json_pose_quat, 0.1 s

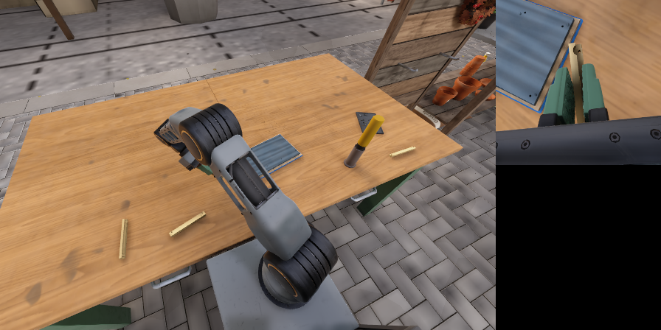R 464 94 67, -57 -51 -65, -66 75 0, 12. Base. Camera 9 138 665, 56 -23 -79, -38 -92 0
{"arm": {"position": [0.464, 0.094, 0.067], "rotation": [0.391, 0.322, -0.849, 0.151], "gripper": 0.012}, "base": [0.000, 0.000, 0.000]}

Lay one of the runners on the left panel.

{"arm": {"position": [0.463, 0.042, 0.071], "rotation": [0.407, 0.234, -0.876, 0.114], "gripper": 0.009}}
